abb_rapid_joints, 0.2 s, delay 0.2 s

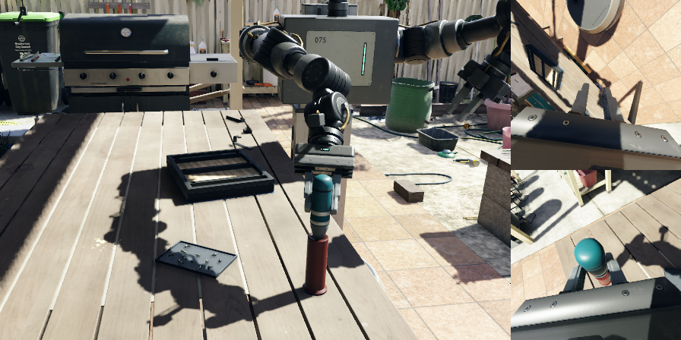R joints 95 -2 -122 30 -44 -9 -38, 874 -168 178, 75 -15 -65, -19 -98 0, 36. L joints 114 43 -103 96 -68 42 100, 517 221 268, -15 -50 -85, 76 49 -42, 26. Torso joints 661. Base. Camera 1691 -322 543, -94 4 -34, 4 100 2
T_ROB_R: MoveAbsJ [94.6,-2.4,-122.0,29.9,-44.1,-8.6,-37.9], vmax, fine, tool0;
T_ROB_R: g_MoveTo 36.1;
T_ROB_L: MoveAbsJ [113.9,43.2,-103.4,96.4,-68.4,41.9,99.6], vmax, fine, tool0;
T_ROB_L: g_MoveTo 25.5;
Set_torso [660.6];
Set_base [0.0,0.0,0.0];

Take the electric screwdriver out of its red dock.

T_ROB_R: MoveAbsJ [100.7,-2.4,-120.2,30.2,-49.2,-6.0,-39.0], vmax, fine, tool0;
T_ROB_R: g_MoveTo 0.4;
T_ROB_L: MoveAbsJ [113.9,43.3,-103.4,96.5,-68.3,41.9,99.6], vmax, fine, tool0;
Set_base [-0.1,0.0,0.0];
